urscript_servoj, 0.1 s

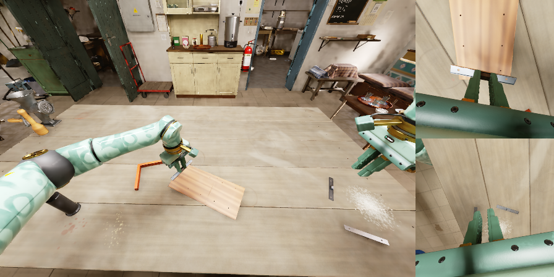R joints 97 82 -75 119 -128 126 -97, 388 -397 1031, 0 1 -100, 100 0 0, 12. L joints 76 30 -79 91 -140 103 79, 510 122 846, 0 -8 -100, -79 62 -5, 17. Torso joints 295. Base. Camera 166 2 1336, 73 2 -68, 3 -100 0
servoj([1.6925, 1.4353, -1.3103, 2.0802, -2.2362, 2.2043, -1.6984]) # right
rq_move(228) # right
servoj([1.3202, 0.5228, -1.3795, 1.5957, -2.4506, 1.8046, 1.3794]) # left
rq_move(216) # left
set_torso([0.295])
set_base([0.000, 0.000, 0.0000])

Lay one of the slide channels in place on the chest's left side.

servoj([1.6966, 1.4303, -1.3120, 2.0823, -2.2485, 2.2159, -1.6996]) # right
servoj([1.2985, 0.4893, -1.3909, 1.5326, -2.5174, 1.8333, 1.5444]) # left
rq_move(255) # left
set_base([0.000, 0.000, 0.0001])
